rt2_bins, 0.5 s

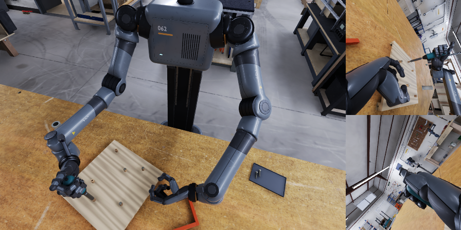R 680 -148 1018, 3 97 23, 99 -6 15, 0, tips 69 94 79, 24 43 83, 6 39 78, -12 32 70. L 572 24 871, -44 -90 4, -78 41 47, 10, tips 17 -28 107, 26 -65 109, 6 -44 75, -13 -40 66. Base. Camera 780 136 1542, -63 -15 -76, -25 97 2

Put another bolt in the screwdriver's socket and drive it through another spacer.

0 129 129 126 128 128 128 255 128 128 128 128 128 128 128 128 128 128 128 128 128 128 128 128 128 128 227 128 128 128 128 128 128 128 128 128 128 128 128 128 128 128
